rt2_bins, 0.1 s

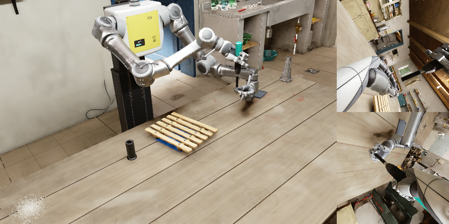R 754 153 345, 97 5 -25, -17 86 -48, 0, tips 25 83 120, 25 77 90, 6 49 77, -12 46 76. L 692 163 176, -19 -94 28, -98 21 4, 0, tips 19 -44 122, 20 -57 123, 7 -49 68, -11 -47 60. Base. Camera 1603 -912 876, -71 50 -50, 61 79 -7

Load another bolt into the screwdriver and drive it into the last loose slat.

0 128 128 128 128 128 128 255 128 128 128 128 128 128 128 128 128 128 128 128 128 128 128 128 128 128 255 128 128 128 128 128 128 128 128 128 128 128 128 128 128 128
